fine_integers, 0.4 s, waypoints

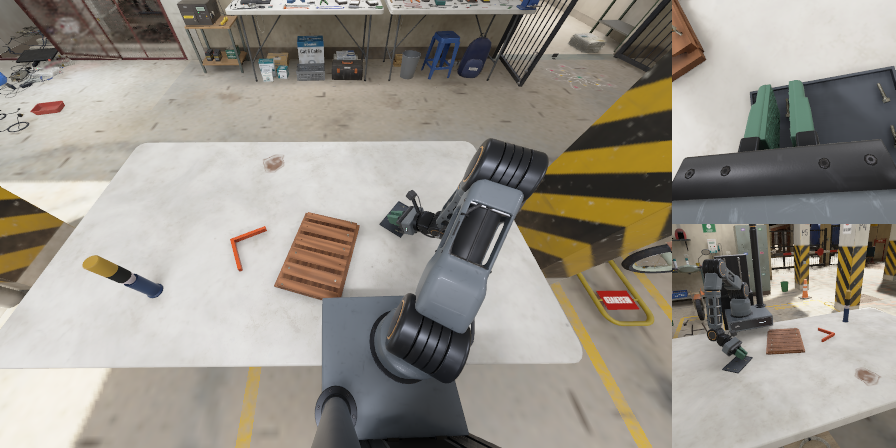R 494 -68 36, 57 62 -54, 74 -67 0, 13. Base. Camera 10 164 733, 55 -2 -83, -3 -100 0
49402,-6841,3616,-22518,-10014,-12290,1306,0,0,0

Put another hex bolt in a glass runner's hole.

49411,-6841,2800,-22520,-10017,-12288,1306,0,1,-1
